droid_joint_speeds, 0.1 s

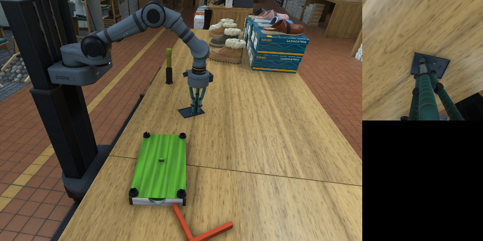R joints 24 -31 56 79 -14 53 -8, 647 -14 16, 0 0 -100, 1 -100 0, 16. Torso joints 704. Base. Camera 695 -981 610, -11 82 -57, 99 14 2

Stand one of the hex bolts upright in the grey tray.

[-0.01, 0.01, 0.05, -0.03, 0.01, -0.02, 0.00, 0.88, 0.000, 0.000, 0.000, 0.00]
